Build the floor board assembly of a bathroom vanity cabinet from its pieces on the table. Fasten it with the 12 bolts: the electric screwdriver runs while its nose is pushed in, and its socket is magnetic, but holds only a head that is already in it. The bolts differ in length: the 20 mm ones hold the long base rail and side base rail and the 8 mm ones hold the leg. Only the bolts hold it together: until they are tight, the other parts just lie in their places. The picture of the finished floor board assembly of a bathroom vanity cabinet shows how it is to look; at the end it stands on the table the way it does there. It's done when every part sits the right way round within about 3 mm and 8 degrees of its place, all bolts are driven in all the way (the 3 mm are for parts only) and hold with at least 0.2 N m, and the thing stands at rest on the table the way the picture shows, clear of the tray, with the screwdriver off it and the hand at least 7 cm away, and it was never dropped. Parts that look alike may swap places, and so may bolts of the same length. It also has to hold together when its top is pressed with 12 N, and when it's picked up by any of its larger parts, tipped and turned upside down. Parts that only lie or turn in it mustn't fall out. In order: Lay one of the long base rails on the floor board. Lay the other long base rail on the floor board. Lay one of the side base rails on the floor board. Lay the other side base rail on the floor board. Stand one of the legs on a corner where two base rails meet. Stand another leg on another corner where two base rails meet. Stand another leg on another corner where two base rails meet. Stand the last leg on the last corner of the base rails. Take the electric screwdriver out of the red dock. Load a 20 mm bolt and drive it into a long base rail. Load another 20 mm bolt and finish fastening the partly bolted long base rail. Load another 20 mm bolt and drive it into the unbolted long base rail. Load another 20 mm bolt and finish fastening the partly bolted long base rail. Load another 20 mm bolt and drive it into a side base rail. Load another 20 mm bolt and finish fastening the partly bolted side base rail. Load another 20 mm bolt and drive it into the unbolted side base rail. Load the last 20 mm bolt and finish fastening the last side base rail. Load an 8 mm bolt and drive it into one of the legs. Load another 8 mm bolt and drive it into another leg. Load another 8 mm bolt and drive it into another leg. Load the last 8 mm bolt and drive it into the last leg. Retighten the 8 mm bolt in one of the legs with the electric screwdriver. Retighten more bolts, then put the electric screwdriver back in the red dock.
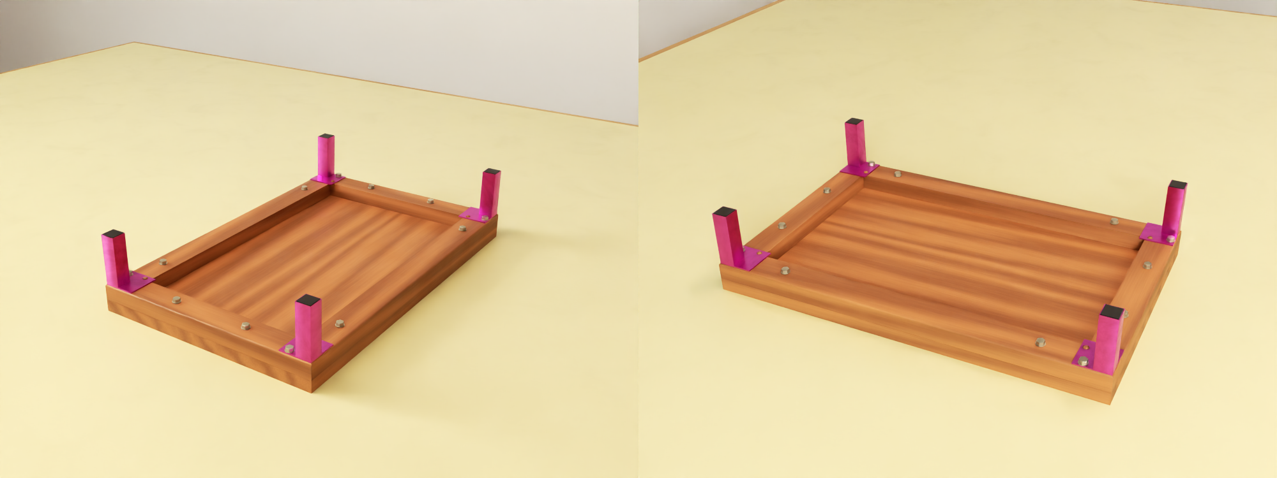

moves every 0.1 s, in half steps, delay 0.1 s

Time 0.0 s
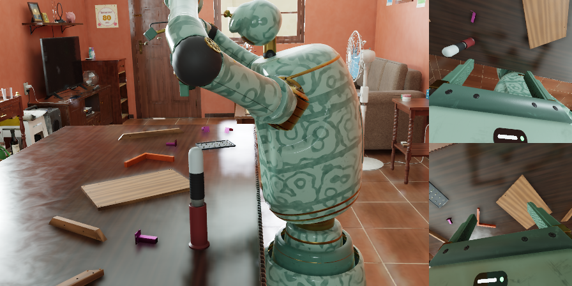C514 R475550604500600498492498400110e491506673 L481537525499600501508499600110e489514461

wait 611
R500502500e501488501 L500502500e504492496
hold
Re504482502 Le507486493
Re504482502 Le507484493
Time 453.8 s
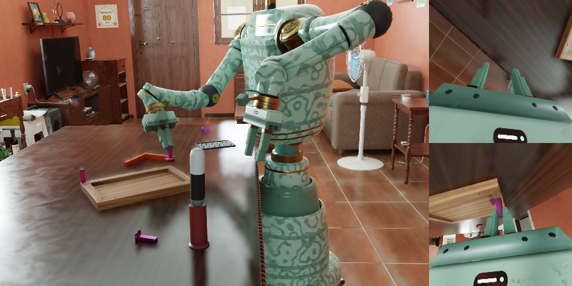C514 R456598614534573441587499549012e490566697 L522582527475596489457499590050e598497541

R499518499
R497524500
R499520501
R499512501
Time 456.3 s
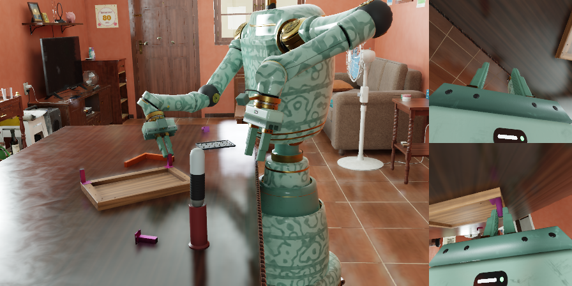C514 R455605614534573441587499549012e490566696 L522582527475596489457499590050e598497541

hold
hold
hold
hold
hold
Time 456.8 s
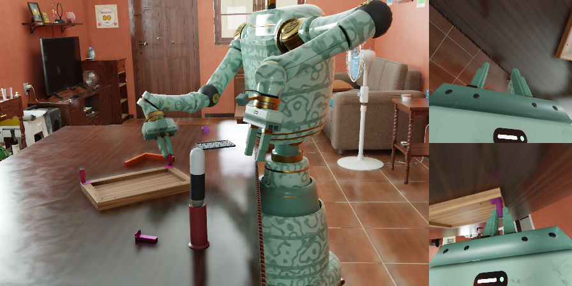C514 R455605614535573441587498549012e490566696 L522582527475596489457499590050e598497541

hold
hold
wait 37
R503498500
hold
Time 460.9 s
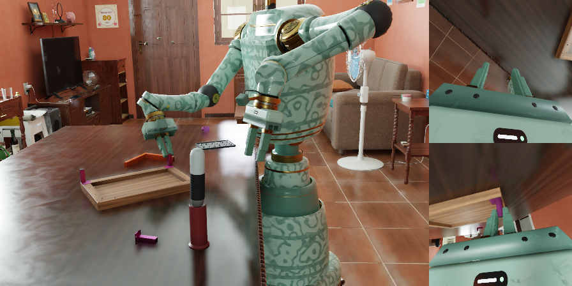C514 R455605613534573441587498549012e490566696 L522582527475596489457499590050e598497541

R501500501501500501500
hold
R500500500
R497500500
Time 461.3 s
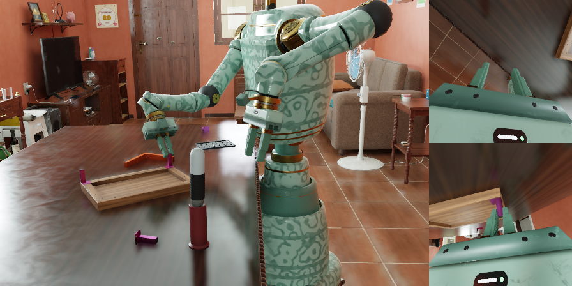C514 R456605614534574441587499549012e491567696 L522582527475596489457499590050e598497541

R499500499
R503500497
hold
R506500500
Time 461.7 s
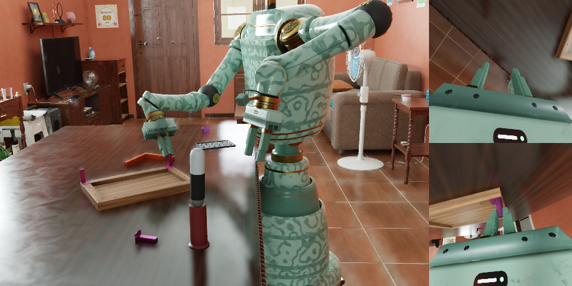C514 R456605613534574442587499549012e490566696 L522582527475596489457499590050e598497541

R504500502
R501502501
R500502500
R500504500
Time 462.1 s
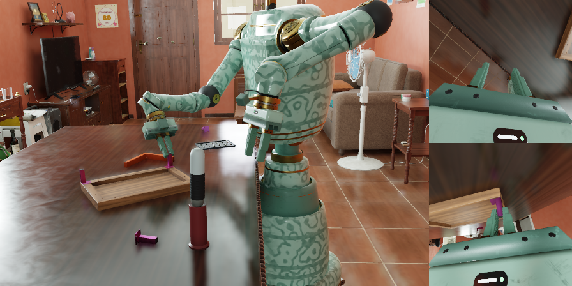C514 R456605614534574441587499549012e491567696 L522582527475596489457499590050e598497541

hold
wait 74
R501502499
R501502499
hold
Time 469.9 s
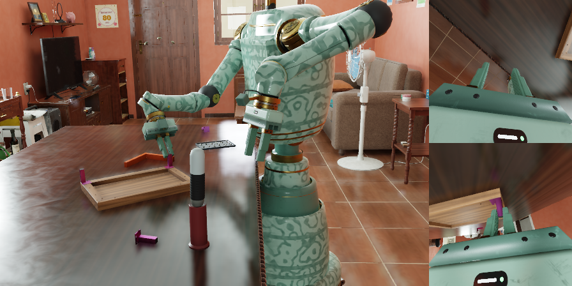C514 R456606614534574441587499549012e491567696 L522582527475596489457499590050e598497541

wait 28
R501500499
R500496497
R500494497
R501496499
R501500499
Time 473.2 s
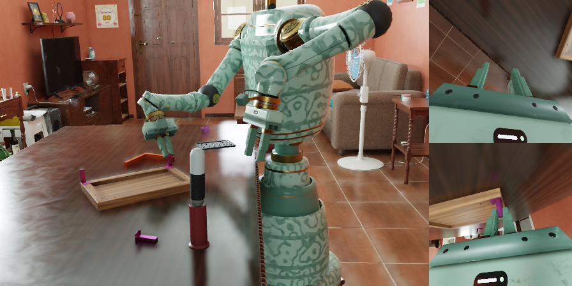C514 R456605613534574442587498549012e490566696 L522582527475596489457499590050e598497541

R499502501
hold
R499502499
R501502499
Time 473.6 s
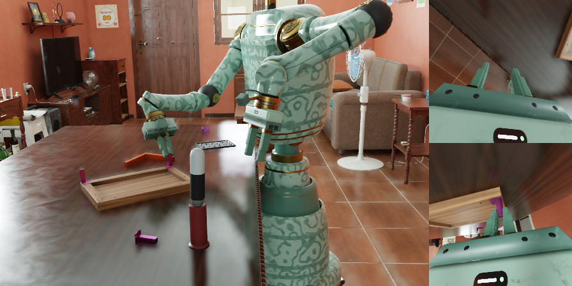C514 R456605613534573441587499549012e490566696 L522582527475596489457499590050e598497541

R503502500
R503502503
R501502504
R500504503
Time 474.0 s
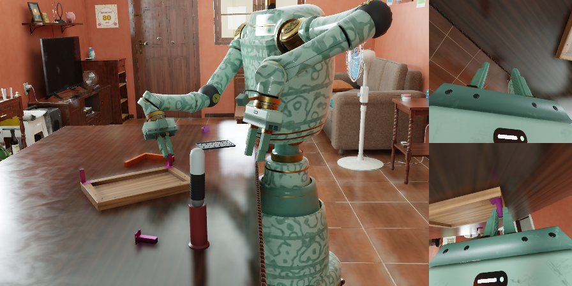C514 R456605613534573441587499549012e491567696 L522582527475596489457499590050e598497541

hold
R500506500
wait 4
R500506500
hold
hold
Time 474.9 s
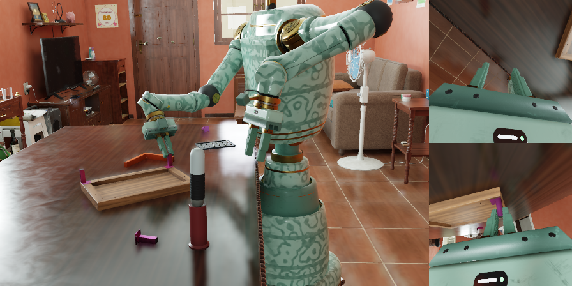C514 R456605613534573441587498549012e490566696 L522582527475596489457499590050e598497541

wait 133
R500502500
R500500500
hold
hold
hold
hold
hold
hold
R501502501
R501504501
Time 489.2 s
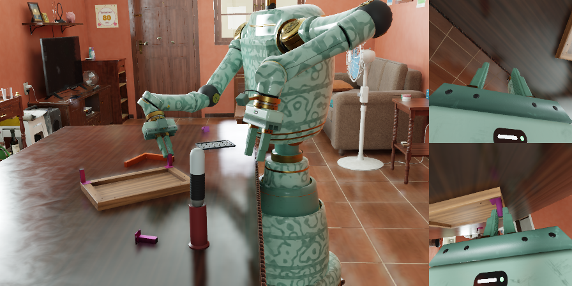C514 R456605613534574441587499549012e490566696 L522582527475596489457499590050e598497541

R501508501
R500510500
R500512500
R500500500500500500500
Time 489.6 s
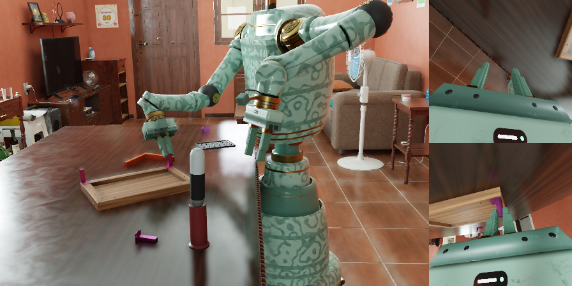C514 R456605613534573441587499549012e490566696 L522582527475596489457499590050e598497541

hold
hold
hold
hold
hold
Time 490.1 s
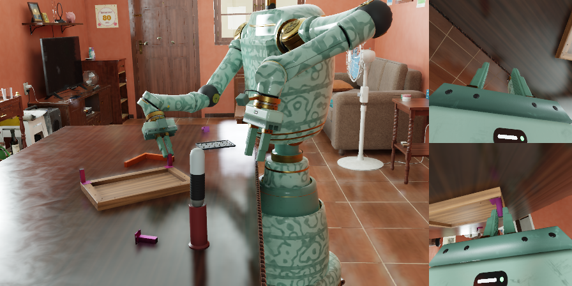C514 R456605613534573441587499549012e490566696 L522582527475596489457499590050e598497541

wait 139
R501498501
hold
hold
R500500500
hold
hold
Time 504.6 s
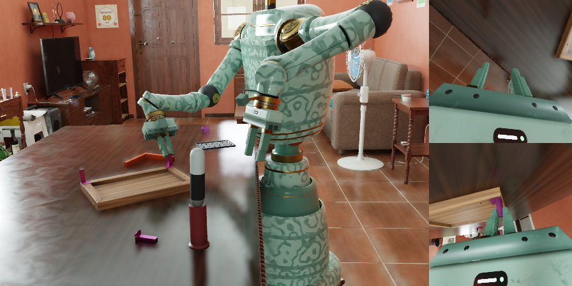C514 R456605613534573441587499549012e490567696 L522582527475596489457499590050e598497541

R501500499
R503500497
R504500499
R504500502500500500500
R503500503
R500502503
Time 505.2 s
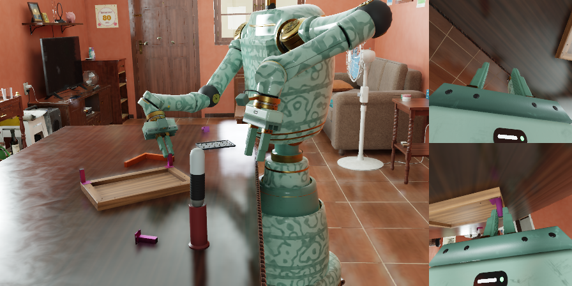C514 R456605613534573441587499549012e491567696 L522582527475596489457499590050e598497541

R500502500
R501504499
R501502499
hold
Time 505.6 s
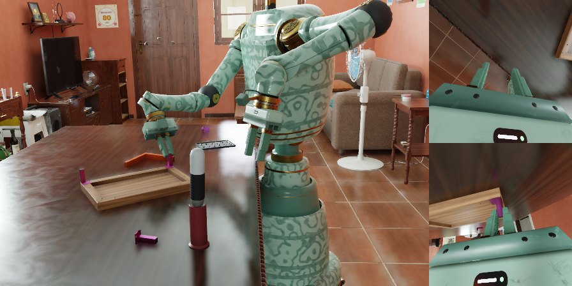C514 R456605613534573441587499549012e491567696 L522582527475596489457499590050e598497541

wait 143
R501498499
R500498497
R500498494
R500498494
hold
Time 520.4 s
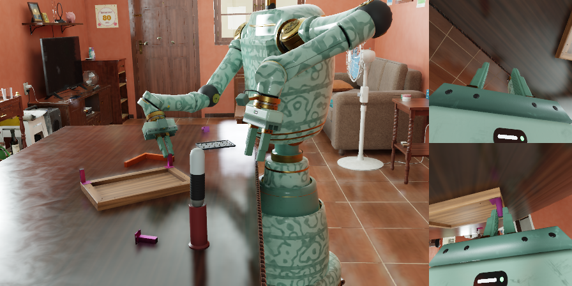C514 R456605613534574442587498549012e490566696 L522582527475596489457499590050e598497541

hold
hold
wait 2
R499500496
R500502497
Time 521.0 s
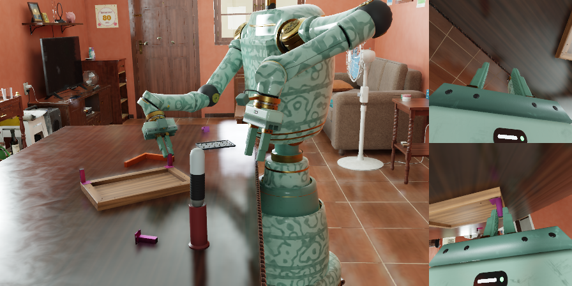C514 R456605613534574442587498549012e490566696 L522582527475596489457499590050e598497541

R500506500
R501508501
R501510501
R500512500
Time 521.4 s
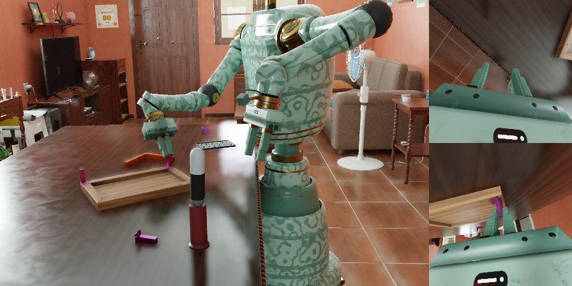C514 R456605612534573441587499549012e490566696 L522582527475596489457499590050e598497541

R500500500500500500500
R501500501501500501500
hold
hold
